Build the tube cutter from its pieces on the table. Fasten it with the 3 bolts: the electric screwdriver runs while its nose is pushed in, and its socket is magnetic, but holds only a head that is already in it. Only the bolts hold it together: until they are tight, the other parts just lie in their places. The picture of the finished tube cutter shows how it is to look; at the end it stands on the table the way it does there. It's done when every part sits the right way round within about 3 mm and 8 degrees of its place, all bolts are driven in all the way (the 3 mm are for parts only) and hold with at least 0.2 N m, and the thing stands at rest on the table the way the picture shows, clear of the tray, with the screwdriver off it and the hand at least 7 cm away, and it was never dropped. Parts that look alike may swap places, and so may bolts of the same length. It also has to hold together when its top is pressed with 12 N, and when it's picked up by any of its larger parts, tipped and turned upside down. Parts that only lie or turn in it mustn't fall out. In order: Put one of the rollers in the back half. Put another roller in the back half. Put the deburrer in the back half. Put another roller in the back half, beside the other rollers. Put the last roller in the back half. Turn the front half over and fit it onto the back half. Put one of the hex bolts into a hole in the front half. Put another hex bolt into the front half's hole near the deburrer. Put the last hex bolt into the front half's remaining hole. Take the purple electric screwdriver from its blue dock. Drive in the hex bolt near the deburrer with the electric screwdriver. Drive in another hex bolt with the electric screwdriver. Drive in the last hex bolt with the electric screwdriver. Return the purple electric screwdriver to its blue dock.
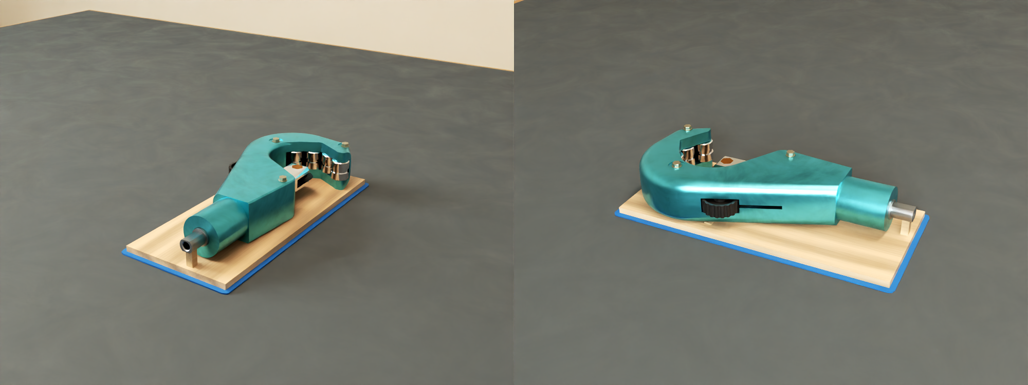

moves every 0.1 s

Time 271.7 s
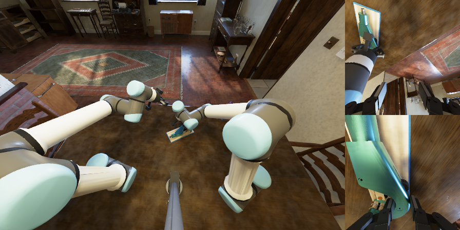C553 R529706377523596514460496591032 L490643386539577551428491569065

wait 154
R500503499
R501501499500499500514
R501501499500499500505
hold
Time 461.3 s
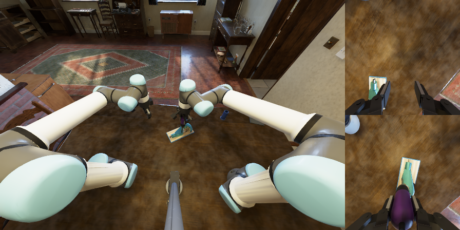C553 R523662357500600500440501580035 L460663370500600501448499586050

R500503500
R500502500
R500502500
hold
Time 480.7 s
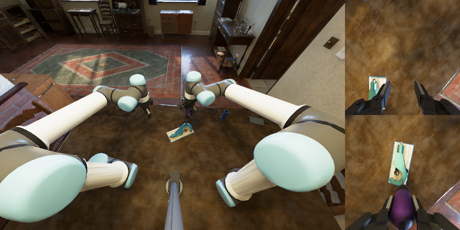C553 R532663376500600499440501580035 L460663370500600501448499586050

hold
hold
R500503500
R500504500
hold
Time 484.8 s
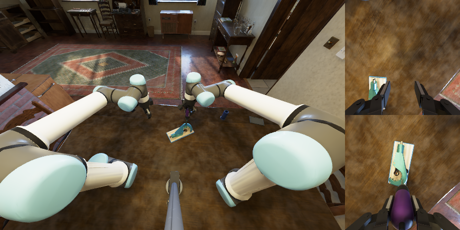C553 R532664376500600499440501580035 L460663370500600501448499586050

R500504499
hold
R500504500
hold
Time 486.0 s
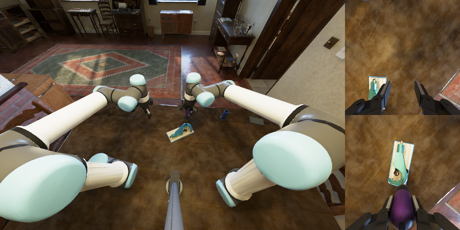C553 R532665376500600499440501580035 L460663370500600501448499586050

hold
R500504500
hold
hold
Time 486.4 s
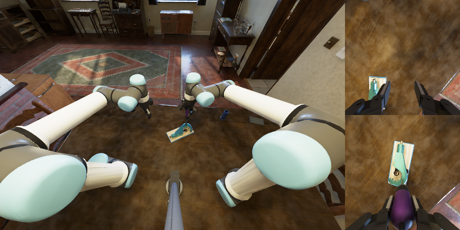C553 R532665377501600499440501580035 L460663370500600501448499586050

R501504499
hold
hold
hold
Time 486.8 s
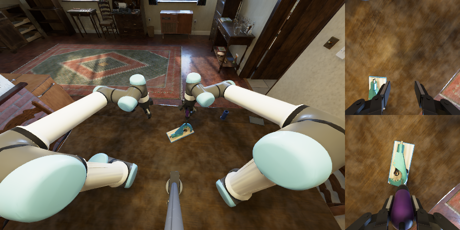C553 R532665376500600499439501579035 L460663370500600501448499586050

hold
hold
hold
hold
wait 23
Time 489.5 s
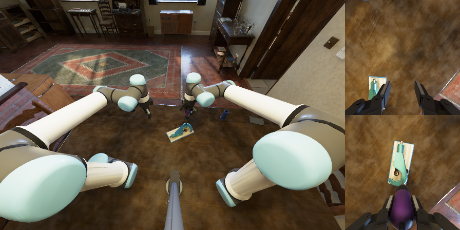C553 R532665376500600499440501580035 L460663370500600501448499586050

hold
hold
hold
hold
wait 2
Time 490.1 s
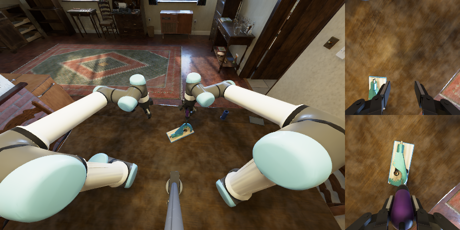C553 R532665376500600499440501580035 L460663370500600501448499586050

hold
hold
hold
hold
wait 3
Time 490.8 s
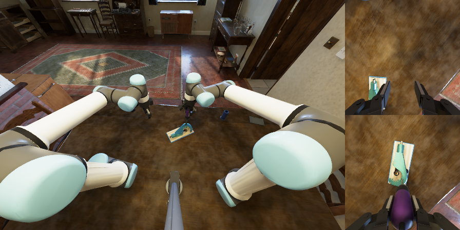C553 R532665376500600499440501580035 L460663370500600501448499586050

hold
hold
hold
hold
R500501500
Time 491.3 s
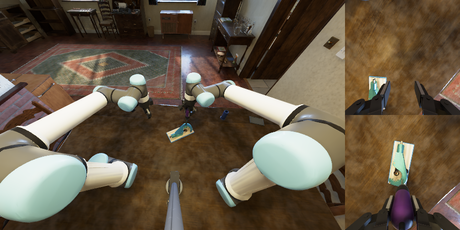C553 R532665376500600499440501580035 L460663370500600501448499586050

R500496500
R500490500
R500484499
R504481495
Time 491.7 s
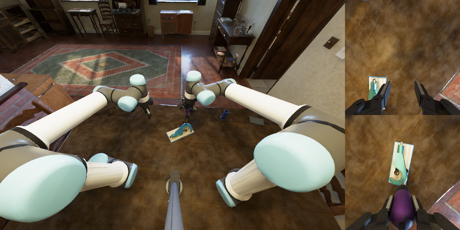C553 R532661376500600499440501580035 L460663370500600501448499586050

R511484490
R517489486
R521495482
R521499483
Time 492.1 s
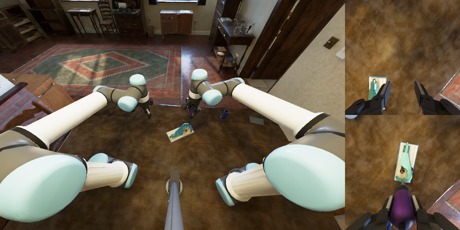C553 R539656370500600499440501580035 L460663370500600501448499586050

R517500487
R510499492
R504499497
R501499499
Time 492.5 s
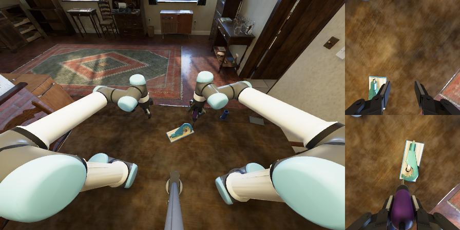C553 R544657366500600499440501580035 L460663370500600501448499586050

hold
hold
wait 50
R500501500
R500505500
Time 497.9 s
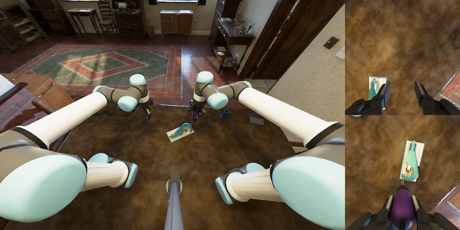C553 R544657366500600499440501580035 L460663370500600501448499586050

R500509501
R500510501
R500508500
R500506500
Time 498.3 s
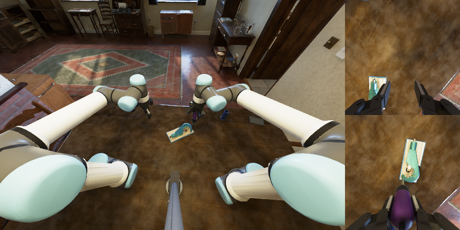C553 R544661367500600499440501580035 L460663370500600501448499586050

R500505500
R500503500
R500503500
hold
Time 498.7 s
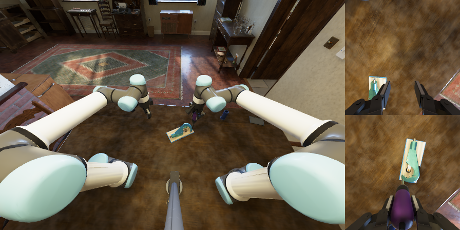C553 R544662367500600499440501580035 L460663370500600501448499586050

R500503499
R500503499
hold
R500504500
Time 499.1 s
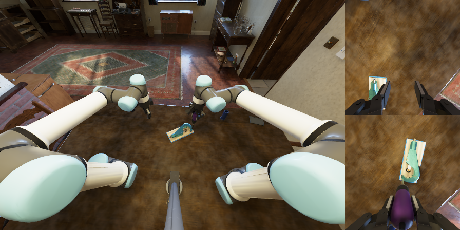C553 R544663367500600499440501580035 L460663370500600501448499586050

hold
hold
R500503500
hold
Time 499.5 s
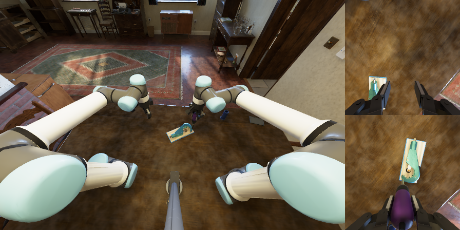C553 R544663367501600499440501580035 L460663370500600501448499586050

R501504500
R501504500
R500504500
hold
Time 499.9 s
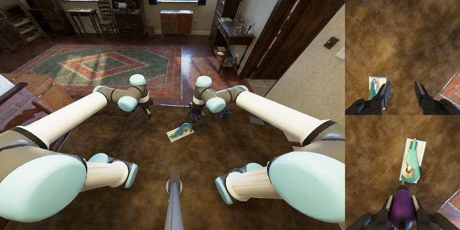C553 R544664367500600499440501580035 L460663370500600501448499586050

hold
hold
hold
hold
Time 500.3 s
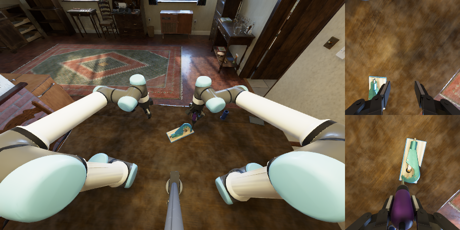C553 R544664367500600499440501580035 L460663370500600501448499586050

R500504500
hold
hold
hold
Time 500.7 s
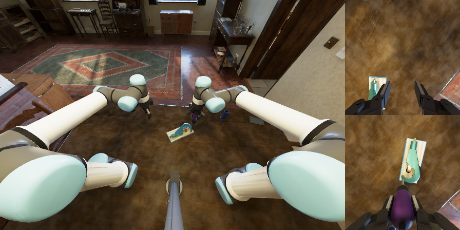C553 R544664367501600499440501580035 L460663370500600501448499586050

hold
hold
hold
R501504499
